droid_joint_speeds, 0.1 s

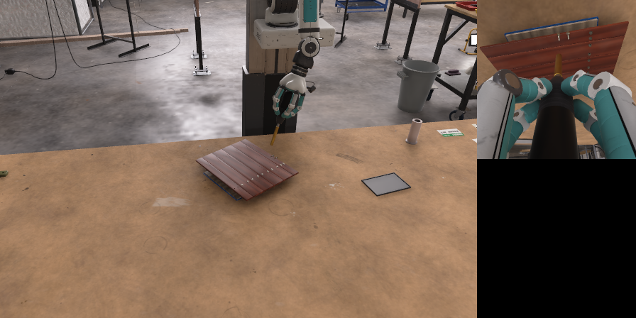R joints -1 32 131 -81 23 110, 496 -87 211, 22 -38 -90, 80 -46 39, 27, tips 0 -21 146, 20 -6 147, 13 18 146, -13 18 147, -20 -6 146. Torso joints 822. Base. Camera 1742 -428 864, -82 11 -56, 14 99 0

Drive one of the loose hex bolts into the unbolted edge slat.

[-0.33, 0.15, 0.09, -0.47, 0.40, -0.71, 0.92, 0.000, 0.000, 0.000, 0.000, 0.000, 0.000, 0.000, 0.000, 0.000, 0.000, 0.000, 0.000, 0.000, 0.000, 0.000, 0.000, 0.000, 0.000, 0.00]
